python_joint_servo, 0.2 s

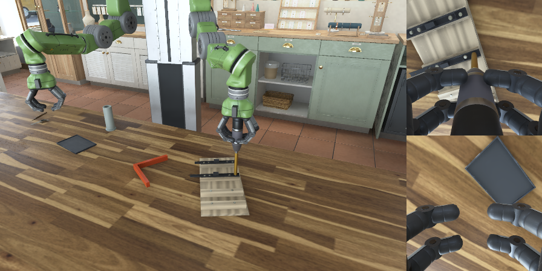R joints 14 -17 81 37 44 -125 -85, 493 -301 170, 0 -1 -100, -42 91 -1, 26, tips 18 -21 131, 18 21 131, -18 21 130, -18 -21 130. L joints 26 24 35 40 42 -122 -79, 562 438 152, -1 1 -100, 9 100 1, 14, tips 19 16 129, 18 -14 129, -18 -10 128, -18 11 129. Torso joints 778. Base. Camera 1371 530 589, -86 -21 -46, -23 97 -1
right.servo_j([0.241, -0.299, 1.413, 0.642, 0.760, -2.181, -1.481])
right.gripper.move(0.026)
right.move_thumb(0.018, -0.021, 0.131)
right.move_index(0.018, 0.021, 0.131)
right.move_middle(-0.018, 0.021, 0.130)
right.move_ring(-0.018, -0.021, 0.130)
left.servo_j([0.459, 0.416, 0.612, 0.692, 0.725, -2.131, -1.381])
left.gripper.move(0.014)
left.move_thumb(0.019, 0.016, 0.129)
left.move_index(0.018, -0.014, 0.129)
left.move_middle(-0.018, -0.010, 0.128)
left.move_ring(-0.018, 0.011, 0.129)
torso.move(0.778)
base.move(0.000, 0.000, 0.000)

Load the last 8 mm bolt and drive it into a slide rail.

right.servo_j([0.240, -0.296, 1.413, 0.639, 0.760, -2.182, -1.479])
right.move_index(0.018, 0.021, 0.130)
left.servo_j([0.459, 0.417, 0.600, 0.692, 0.717, -2.116, -1.390])
left.gripper.move(0.000)
left.move_thumb(0.019, 0.010, 0.125)
left.move_index(0.017, -0.003, 0.124)
left.move_middle(-0.019, -0.005, 0.125)
left.move_ring(-0.019, 0.004, 0.126)
